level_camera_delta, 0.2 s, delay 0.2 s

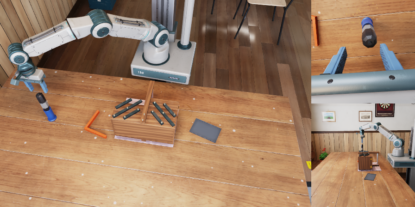R -555 928 786, 1 100 0, -99 1 16, 62. Base. Camera 1937, 0 80 60, 100 0 0

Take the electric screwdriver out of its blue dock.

R493506501500500500500 B500500500
